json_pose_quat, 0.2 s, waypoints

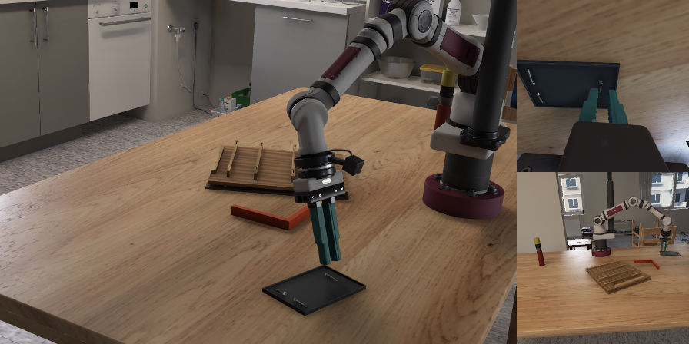R 100 505 42, -31 9 -95, -36 -93 3, 13. Camera -309 1556 567, 44 -84 -32, -87 -49 6
{"arm": {"position": [0.100, 0.505, 0.042], "rotation": [0.016, -0.970, 0.183, 0.161], "gripper": 0.013}}

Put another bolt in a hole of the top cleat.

{"arm": {"position": [0.101, 0.505, 0.041], "rotation": [0.041, -0.939, 0.169, 0.296]}}
